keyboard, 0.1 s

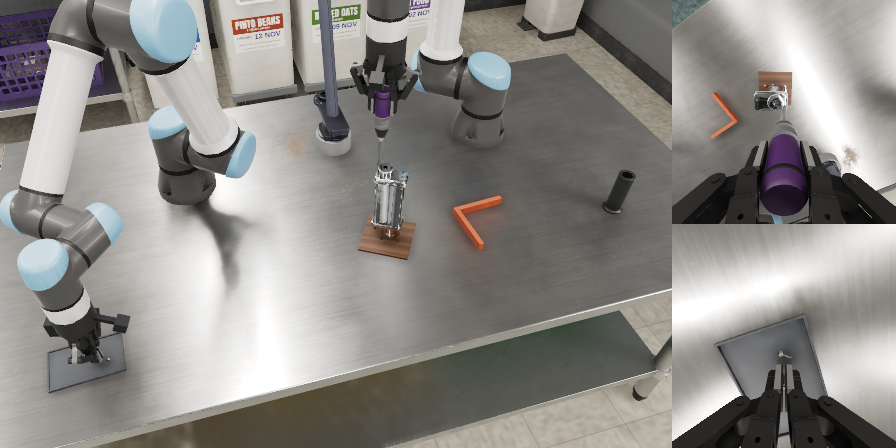R -486 1005 620, 0 100 0, 2 0 -100, 2. L 90 669 986, 1 100 0, -97 1 24, 32. Camera 1043, 0 72 70, 100 1 0

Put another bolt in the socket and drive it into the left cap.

R> d7 r8 w5 i1 e2 l1 x2 L> r8 x10
